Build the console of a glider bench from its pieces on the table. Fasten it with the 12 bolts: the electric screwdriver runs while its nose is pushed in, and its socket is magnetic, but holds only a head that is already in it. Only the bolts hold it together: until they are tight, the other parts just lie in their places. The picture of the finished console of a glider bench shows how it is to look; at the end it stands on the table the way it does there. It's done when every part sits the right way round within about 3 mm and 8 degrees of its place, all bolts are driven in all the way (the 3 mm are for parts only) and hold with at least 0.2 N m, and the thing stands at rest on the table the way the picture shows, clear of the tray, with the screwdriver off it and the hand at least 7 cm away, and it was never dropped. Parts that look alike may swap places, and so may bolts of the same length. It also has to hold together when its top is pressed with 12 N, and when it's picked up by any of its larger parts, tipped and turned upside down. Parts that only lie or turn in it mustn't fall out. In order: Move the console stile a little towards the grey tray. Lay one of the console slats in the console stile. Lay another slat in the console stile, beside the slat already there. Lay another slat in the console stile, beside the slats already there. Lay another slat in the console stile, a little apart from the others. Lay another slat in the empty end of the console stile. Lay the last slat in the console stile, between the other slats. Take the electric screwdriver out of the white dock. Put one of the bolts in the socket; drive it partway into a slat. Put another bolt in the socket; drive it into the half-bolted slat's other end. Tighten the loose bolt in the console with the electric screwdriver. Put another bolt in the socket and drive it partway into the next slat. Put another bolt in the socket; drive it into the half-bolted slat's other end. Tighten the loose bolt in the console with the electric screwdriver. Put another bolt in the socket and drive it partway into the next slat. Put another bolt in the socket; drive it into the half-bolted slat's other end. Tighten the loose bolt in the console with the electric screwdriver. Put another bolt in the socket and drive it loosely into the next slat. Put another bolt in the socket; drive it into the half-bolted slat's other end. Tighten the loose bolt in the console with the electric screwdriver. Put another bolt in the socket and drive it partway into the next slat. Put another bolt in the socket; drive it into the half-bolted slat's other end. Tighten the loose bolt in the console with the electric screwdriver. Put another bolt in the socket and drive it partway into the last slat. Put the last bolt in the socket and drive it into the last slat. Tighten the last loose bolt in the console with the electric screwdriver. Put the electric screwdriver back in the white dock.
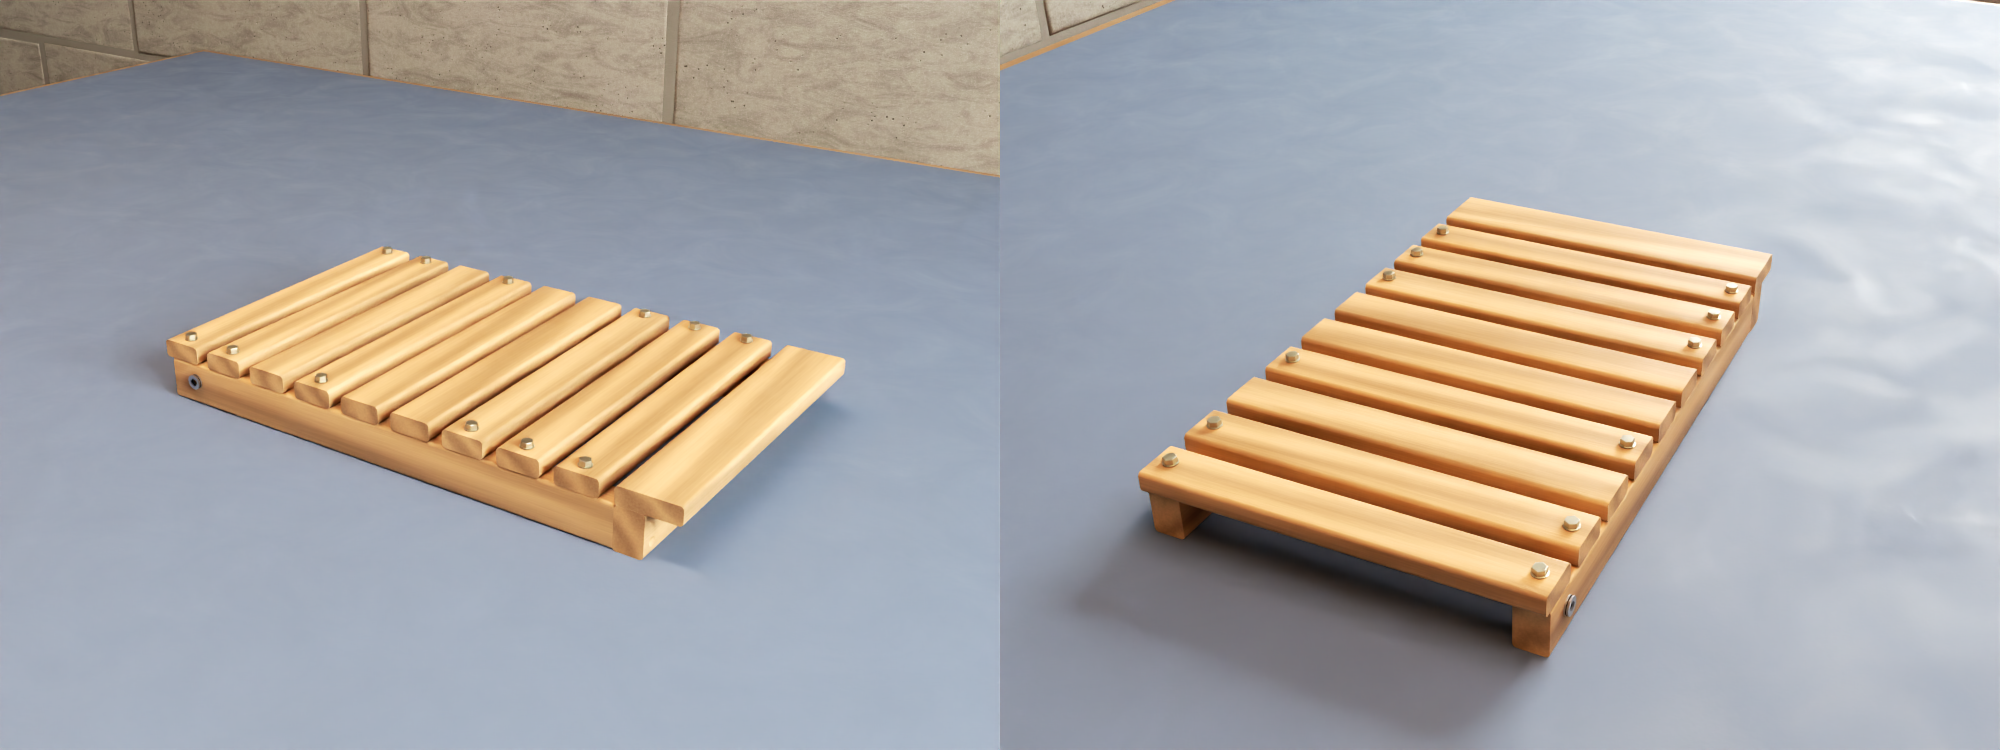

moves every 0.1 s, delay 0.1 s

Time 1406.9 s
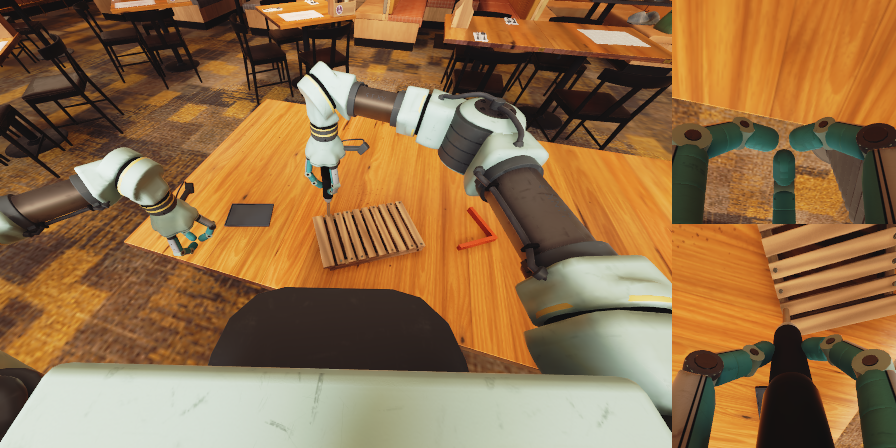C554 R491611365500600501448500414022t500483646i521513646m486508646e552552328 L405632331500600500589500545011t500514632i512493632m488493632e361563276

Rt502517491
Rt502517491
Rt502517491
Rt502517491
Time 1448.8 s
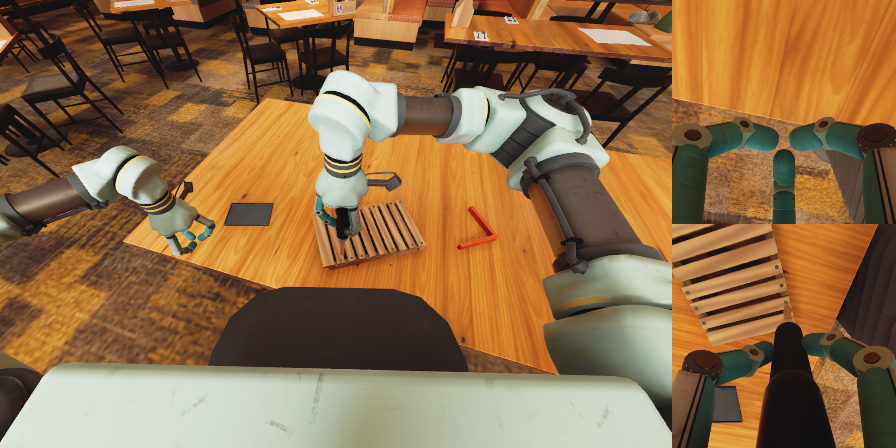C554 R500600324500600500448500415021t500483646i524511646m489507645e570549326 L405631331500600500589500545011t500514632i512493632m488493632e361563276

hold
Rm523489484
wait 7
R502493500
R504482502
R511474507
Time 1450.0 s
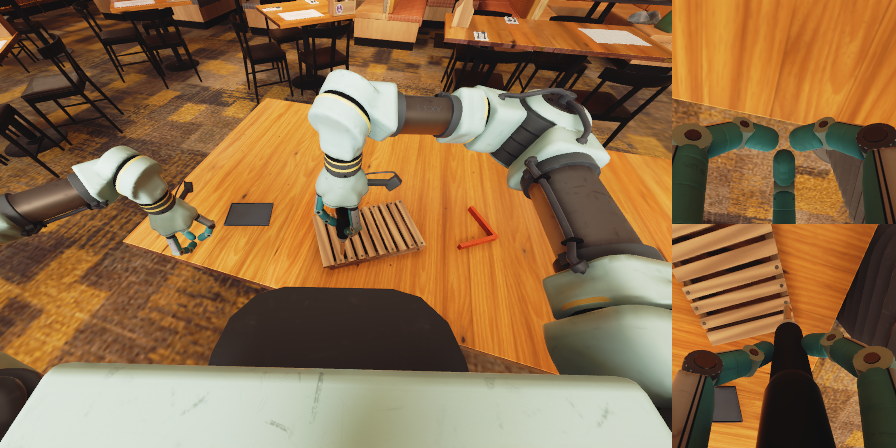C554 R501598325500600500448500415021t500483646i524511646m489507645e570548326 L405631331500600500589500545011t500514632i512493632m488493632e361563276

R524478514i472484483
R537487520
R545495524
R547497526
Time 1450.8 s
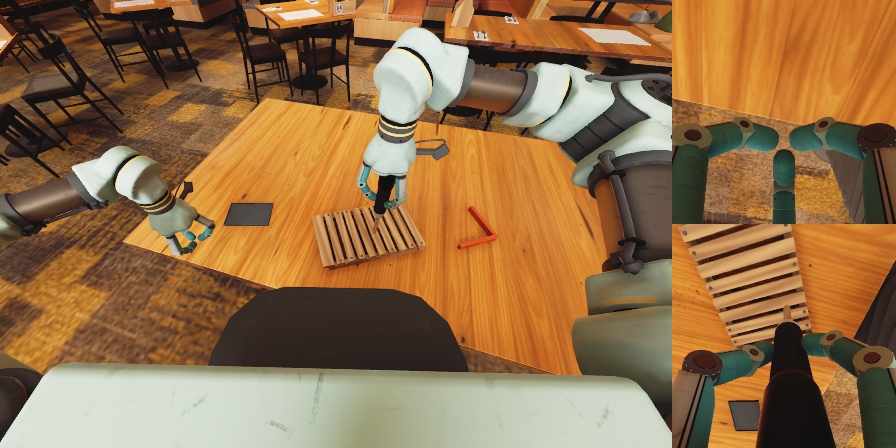C554 R526593339500600500448500415021t500483646i524511646m489507645e593542318 L405631331500600500589500545011t500514632i512493632m488493632e361563276

R539498520
R529499514
R517498507
hold
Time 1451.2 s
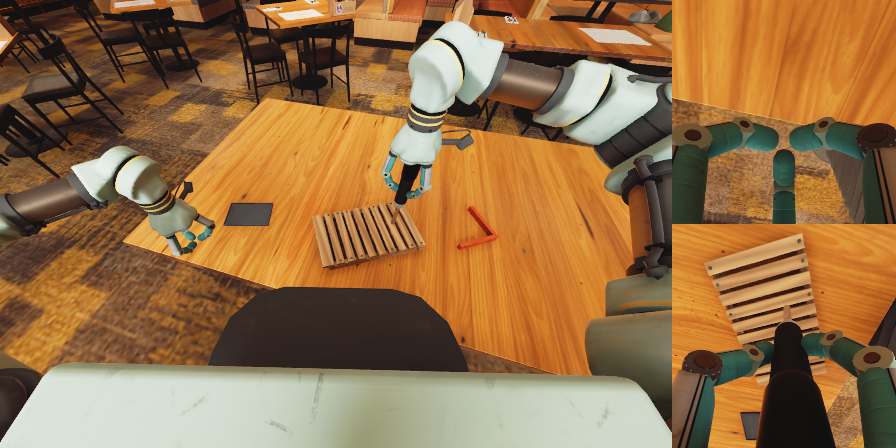C554 R537593345499600500448500414021t500483646i524511646m489507645e600542314 L405631331500600500589500545011t500514632i512493632m488493632e361563276

hold
hold
hold
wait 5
B498494500
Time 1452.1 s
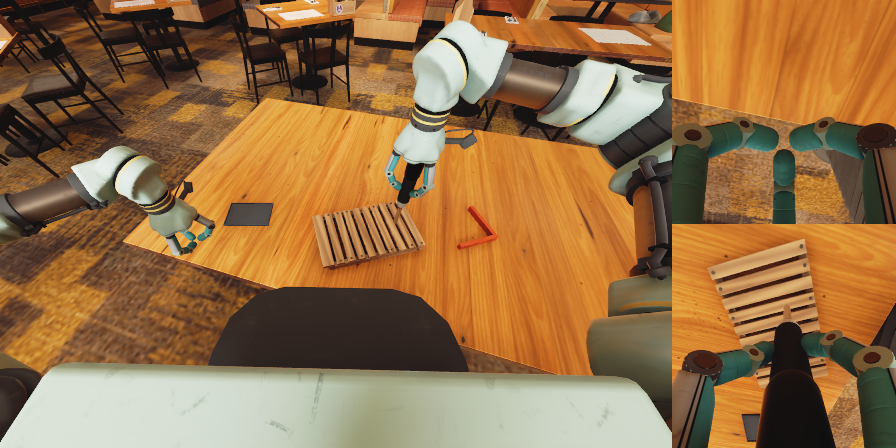C554 R537593346500600500448500415021t500483646i524511646m489507645e600541314 L405631331500600500589500545011t500514632i512493632m488493632e361563276

B495482499
B492468499
B488456499
B485447498
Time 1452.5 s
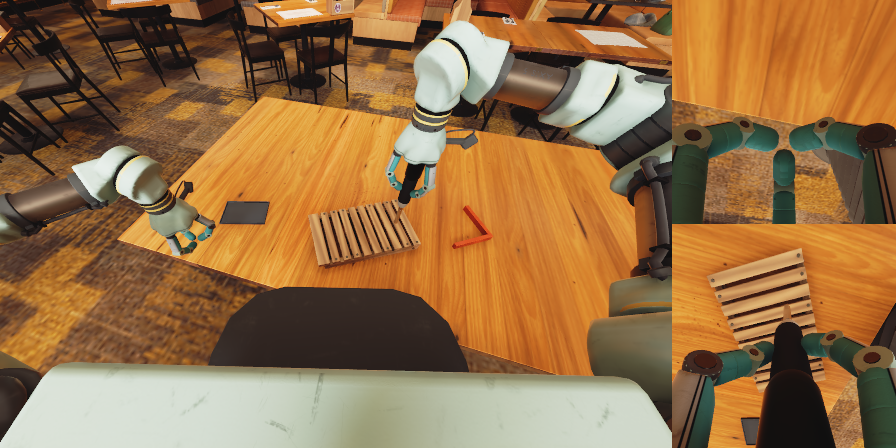C555 R539593345500600500448500415021t500483646i524511646m489507645e606541311 L406631330501600500589499545011t500514632i512493632m488493632e366562275

B484441498
B484440498
B485442498
B486448498
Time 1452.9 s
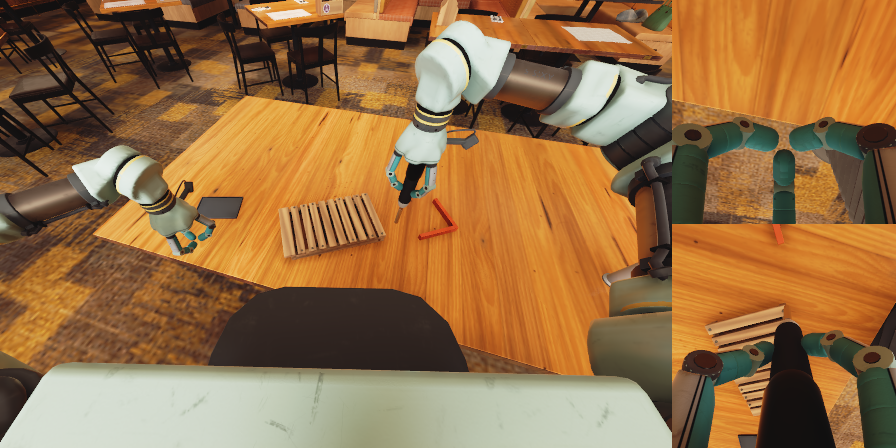C554 R537593346499600500448500415021t500483646i524511646m489507645e602541313 L404630331500600500589500545011t500514632i512493632m488493632e363563275

B488457499
Rm523490484 B491469499
B496483499
hold
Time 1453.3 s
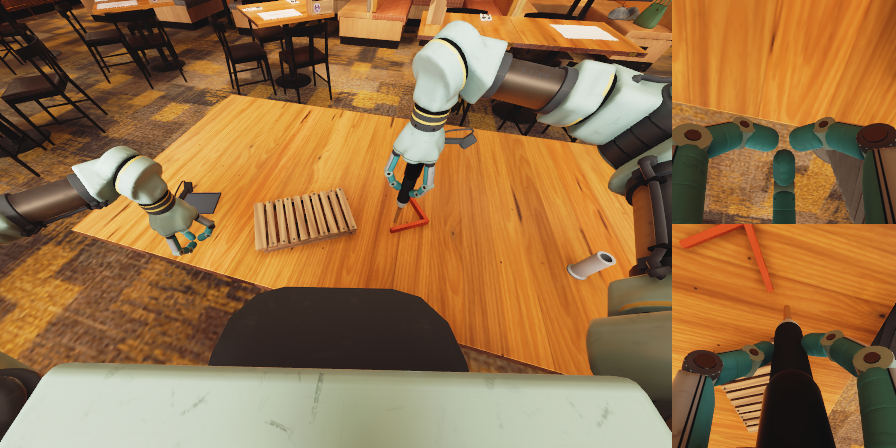C554 R536593346499600500448500415021t500483646i524511646m489508645e597541315 L403630331500600500589500545011t500514632i512493632m488493632e358563277

R495498501499500499500m523489484
hold
hold
hold
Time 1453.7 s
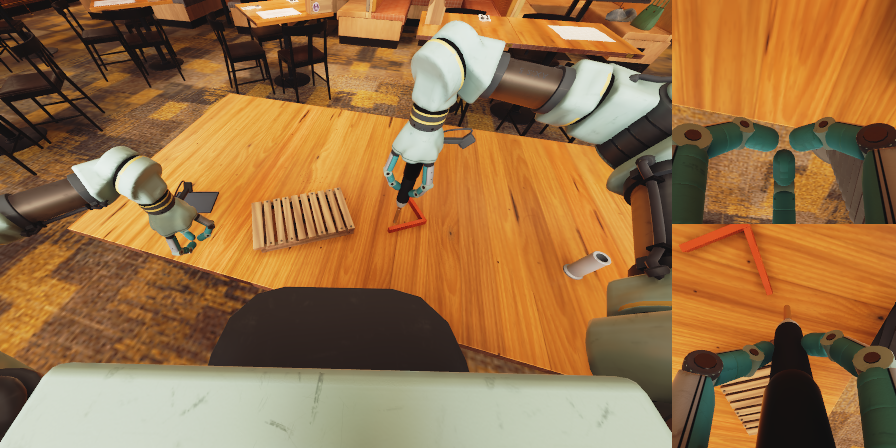C555 R538593346500600499448500415021t500483646i524511646m489508645e601541313 L405631330501600500589500545011t500514632i512493632m488493632e362563275

hold
hold
hold
R499498499i471485483
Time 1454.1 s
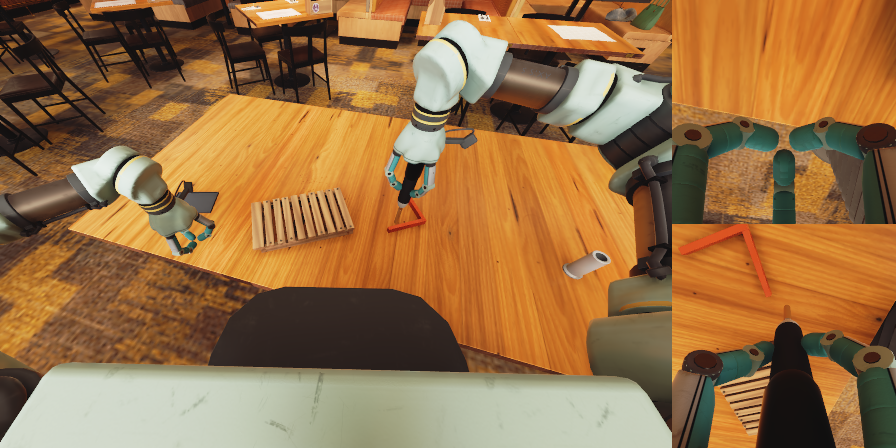C554 R537593346500600499448499415021t500483646i524511646m489508645e599541314 L404630331500600500589500545011t500514632i512493632m488493632e360563276

hold
hold
hold
Rt500518490
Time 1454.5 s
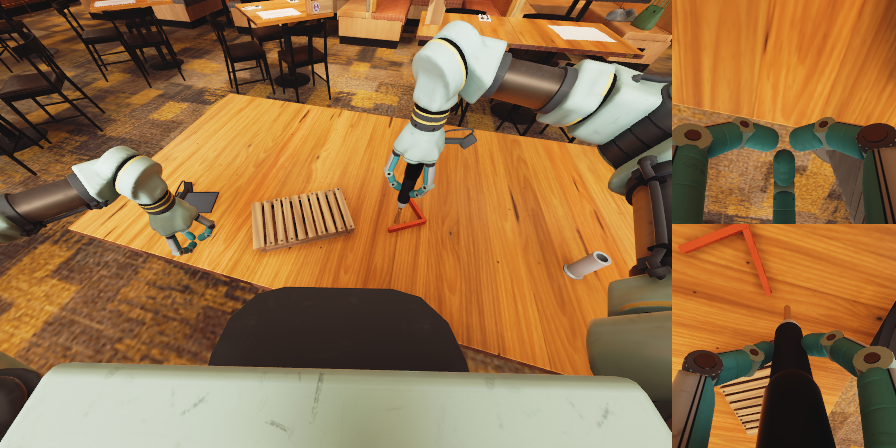C554 R537593346500600499448499415021t500484646i524511646m489508645e600541314 L405631331500600500589500545011t500514632i512493632m488493632e361563276

hold
hold
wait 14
R509498497
R521498496
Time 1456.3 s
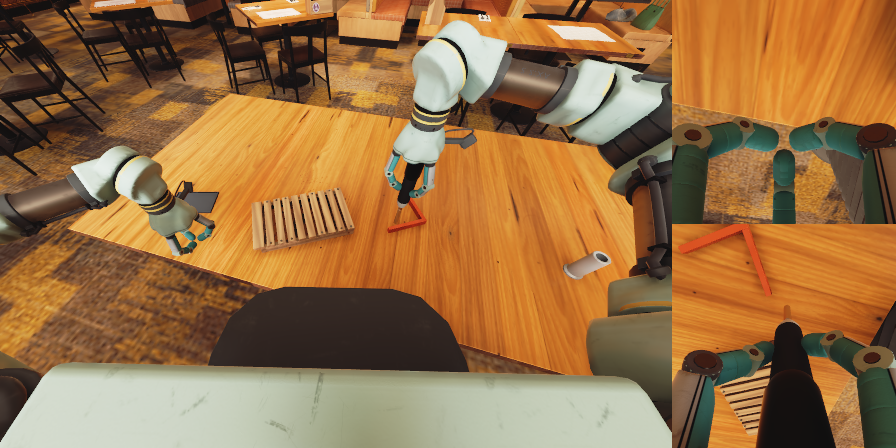C554 R539593345500600499448499415021t500483646i524511646m489508645e600541313 L405631331500600500589500545011t500514632i512493632m488493632e361563276

R537497493
R548497491
R555496487
R557497485
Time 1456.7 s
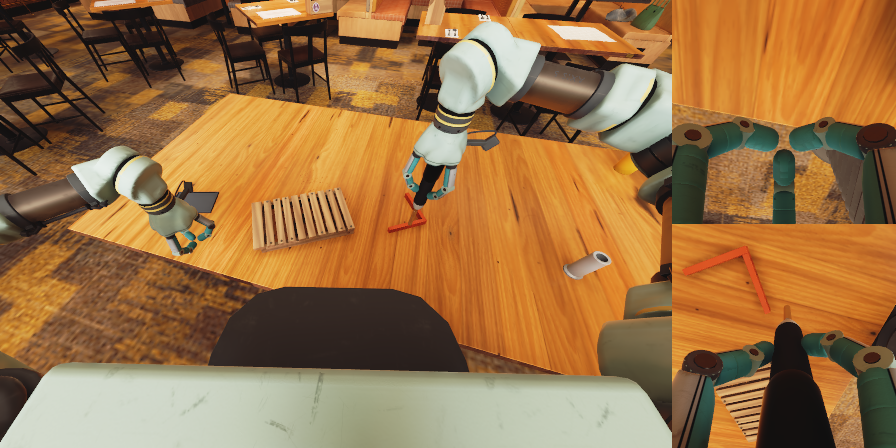C554 R552593343500600500448500415021t500483646i524511646m489507645e611541306 L405631331500600500589500545011t500514632i512493632m488493632e361563276

R557498484
R556498485
R556497486
R557496488
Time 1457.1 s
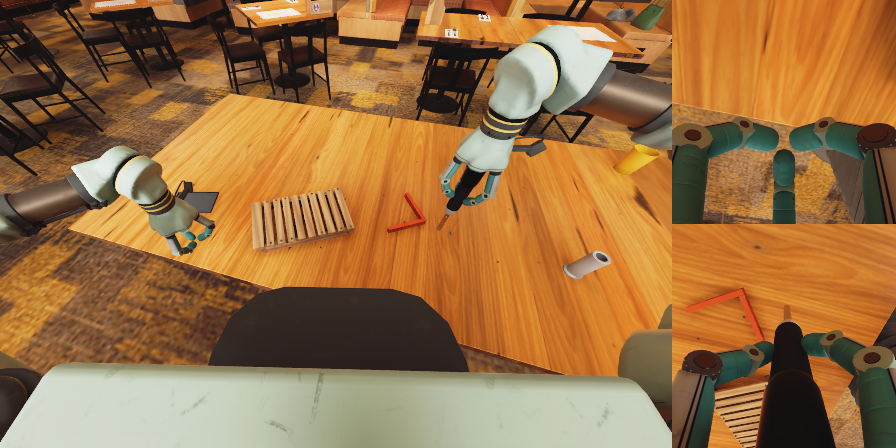C554 R570593339500600500448499415021t500483646i524511646m489507645e623541293 L405631331500600500589500545011t500514632i512493632m488493632e360563276

R558496488
R558496489
R558496488
R558497487
